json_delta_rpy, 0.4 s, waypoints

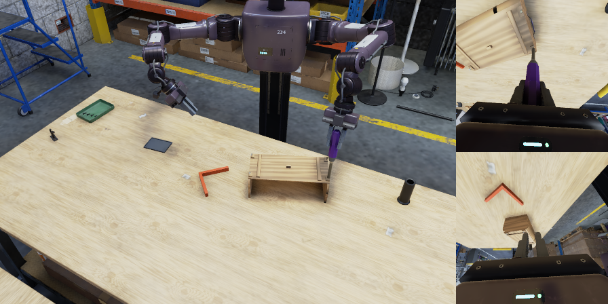R 484 -291 263, 5 65 -76, -100 8 0, 14. L 656 266 289, 35 -12 -93, 34 94 0, 28. Base. Camera 1763 127 1189, -74 -16 -65, -18 98 -4

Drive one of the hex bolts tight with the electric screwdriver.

{"right": {"position": {"x": 0.4, "y": 0.1, "z": -0.1}, "rotation": {"roll": -0.1, "pitch": 0.0, "yaw": 0.0}}, "left": {"position": {"x": 0.4, "y": 0.3, "z": -4.9}, "rotation": {"roll": -0.3, "pitch": -0.2, "yaw": -0.1}, "grip": 0.00}, "base": {"forward": 0.0, "left": -0.1, "turn_left": 0.0}}
